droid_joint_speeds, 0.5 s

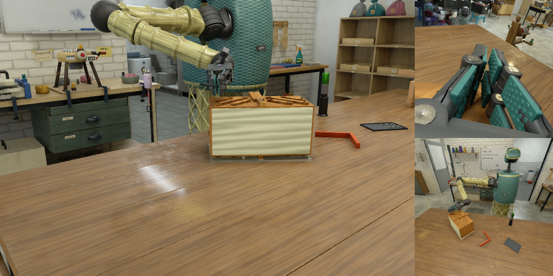R joints 130 83 28 126 -3 80 113, 680 -606 228, 75 -64 -17, -65 -75 -7, 6. Torso joints 625. Base. Camera 1552 -1231 387, -79 54 -29, 56 83 -1

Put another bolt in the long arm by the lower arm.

[-0.01, -0.01, -0.01, 0.00, -0.02, 0.00, 0.02, 0.95, 0.000, 0.000, 0.000, 0.000]
